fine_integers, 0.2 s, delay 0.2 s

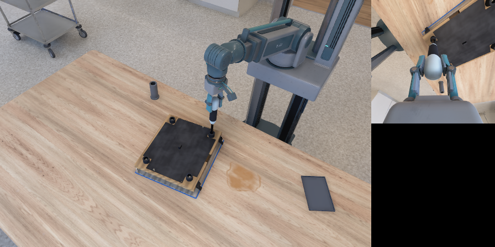R 541 -76 248, 0 1 -100, 94 -33 0, 36. Base. Camera 1216 299 1032, -52 -40 -76, -59 80 -2
54139,-7614,24807,-25592,-18120,-64,3553,0,0,0

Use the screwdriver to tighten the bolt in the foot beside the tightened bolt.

54082,-7602,24406,-25556,-18096,9,0,0,2,0
